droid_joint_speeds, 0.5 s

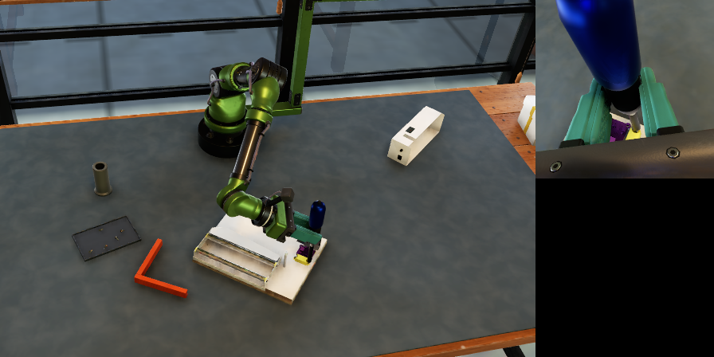R joints -13 51 -35 83 53 110 16, 525 108 137, 15 87 -47, 99 -17 0, 30. Camera 1477 -307 1243, -70 21 -68, 23 97 7

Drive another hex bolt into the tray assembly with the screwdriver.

[0.00, 0.00, 0.01, 0.03, 0.00, -0.01, -0.02, 0.79]
